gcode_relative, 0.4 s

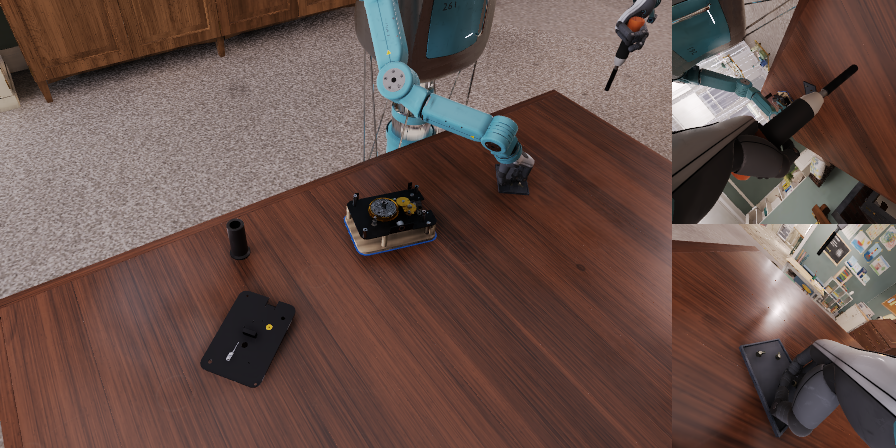R 535 -112 760, -1 -4 -100, 22 98 -5, 0, tips 18 38 106, 20 52 108, 6 45 63. L 540 258 1058, 88 -40 -26, 46 87 21, 0, tips 36 -64 103, 19 -34 74, 6 -34 73. Base. Camera 1168 -1084 1698, -58 38 -72, 54 84 0

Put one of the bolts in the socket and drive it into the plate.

T1 G91 G1 X-0.8 Y-0.7 Z33.0 A-1.2 B-2.8 C-0.7 S0.0
T1 M100 (thumb) 1.0 0.0 -0.2
T2 G91 G1 X-0.6 Y-43.7 Z3.4 A0.0 B-0.1 C-1.2 S0.0
